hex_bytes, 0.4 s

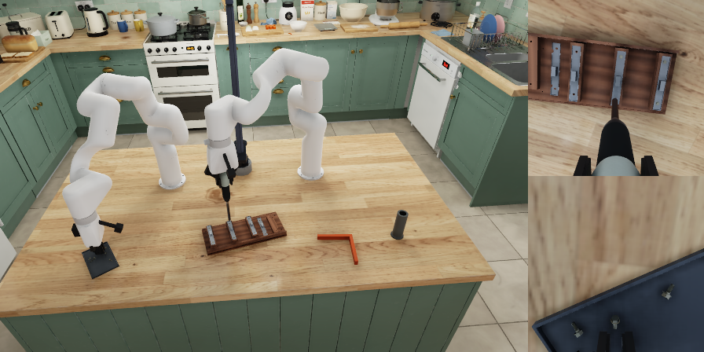R -640 985 909, -1 100 0, 18 0 -98, 8. L -164 772 1026, 0 100 -3, -91 -1 -40, 34. Camera 1028, -2 60 80, 100 3 0

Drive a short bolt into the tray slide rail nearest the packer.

800800800800800800E617E680E835800800800FF7
